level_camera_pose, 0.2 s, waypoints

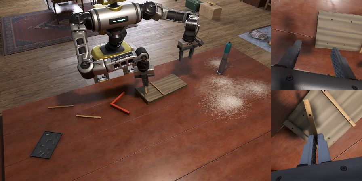R 55 790 981, 13 99 6, 99 -13 -1, 6. L 297 697 1117, 0 100 0, -90 0 -43, 60. Base. Camera 880, 0 65 76, 100 1 0
R514697495513599506599487499006 L574674529500600500410500457060 B500500500

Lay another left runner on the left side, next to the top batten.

R517700495506600503595494532000
